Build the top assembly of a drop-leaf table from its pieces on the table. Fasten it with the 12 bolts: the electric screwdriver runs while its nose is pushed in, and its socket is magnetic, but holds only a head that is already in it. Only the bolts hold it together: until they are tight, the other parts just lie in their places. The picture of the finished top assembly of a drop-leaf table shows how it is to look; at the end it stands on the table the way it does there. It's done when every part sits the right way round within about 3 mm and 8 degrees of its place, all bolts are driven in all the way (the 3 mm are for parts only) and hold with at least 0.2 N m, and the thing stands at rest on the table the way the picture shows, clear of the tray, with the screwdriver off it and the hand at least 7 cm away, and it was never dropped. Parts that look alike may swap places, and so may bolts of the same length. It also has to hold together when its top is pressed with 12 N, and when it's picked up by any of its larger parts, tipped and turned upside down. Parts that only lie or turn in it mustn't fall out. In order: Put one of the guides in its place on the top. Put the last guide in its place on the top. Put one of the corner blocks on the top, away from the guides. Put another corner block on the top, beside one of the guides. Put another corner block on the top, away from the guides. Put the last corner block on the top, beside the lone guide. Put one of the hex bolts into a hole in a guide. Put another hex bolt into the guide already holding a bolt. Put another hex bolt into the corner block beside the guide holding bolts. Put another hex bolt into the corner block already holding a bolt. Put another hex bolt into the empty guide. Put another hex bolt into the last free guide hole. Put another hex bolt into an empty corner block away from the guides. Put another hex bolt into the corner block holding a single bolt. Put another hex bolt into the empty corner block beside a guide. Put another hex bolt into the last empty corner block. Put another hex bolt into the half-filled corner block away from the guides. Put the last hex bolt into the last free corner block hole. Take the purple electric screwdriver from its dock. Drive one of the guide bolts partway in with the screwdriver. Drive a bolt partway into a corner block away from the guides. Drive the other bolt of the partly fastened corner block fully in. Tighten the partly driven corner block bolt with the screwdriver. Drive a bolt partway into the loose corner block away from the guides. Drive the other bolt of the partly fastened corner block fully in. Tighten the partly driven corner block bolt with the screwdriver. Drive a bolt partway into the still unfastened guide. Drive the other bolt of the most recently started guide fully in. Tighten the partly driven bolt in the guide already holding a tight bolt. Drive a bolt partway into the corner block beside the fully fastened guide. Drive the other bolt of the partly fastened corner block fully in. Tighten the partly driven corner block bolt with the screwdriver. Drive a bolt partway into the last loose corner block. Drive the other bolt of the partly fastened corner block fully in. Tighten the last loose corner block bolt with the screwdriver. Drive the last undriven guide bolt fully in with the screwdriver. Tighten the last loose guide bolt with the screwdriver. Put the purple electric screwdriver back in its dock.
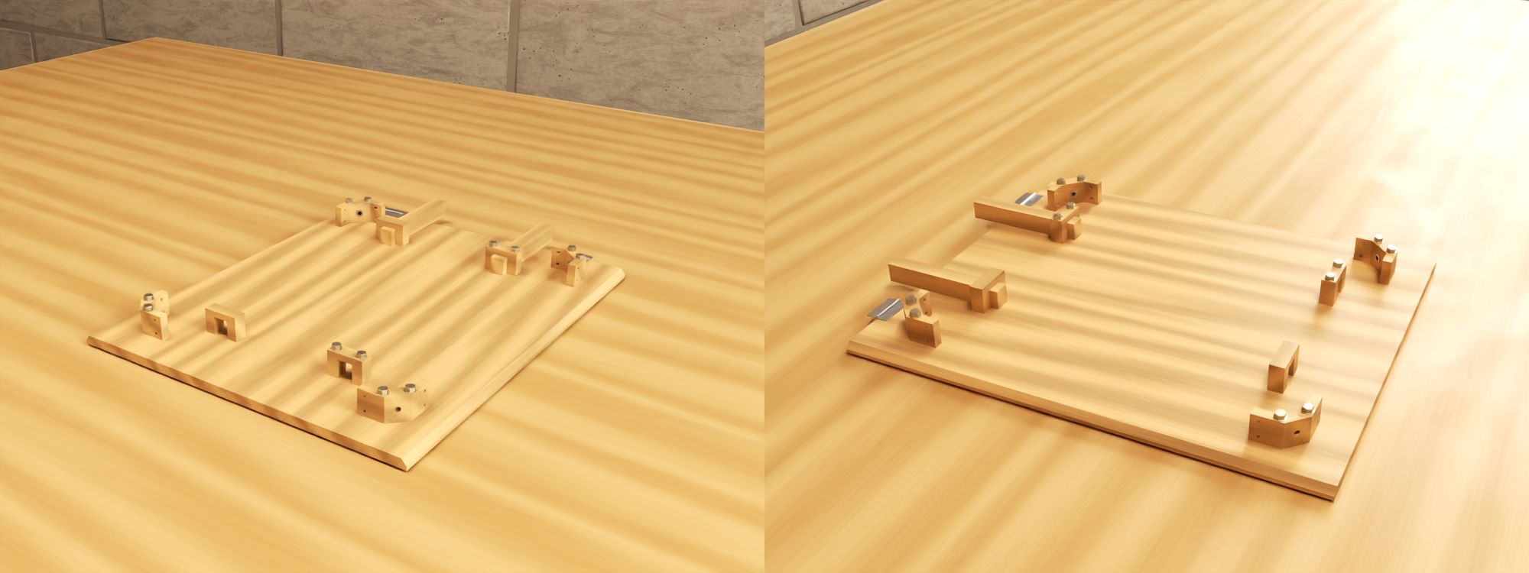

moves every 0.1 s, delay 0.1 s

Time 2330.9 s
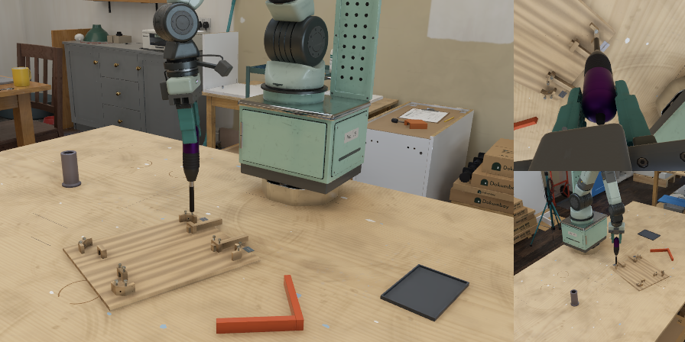C519 R469574509512599500508499600034e497446534

R500504500
hold
R500502500
hold
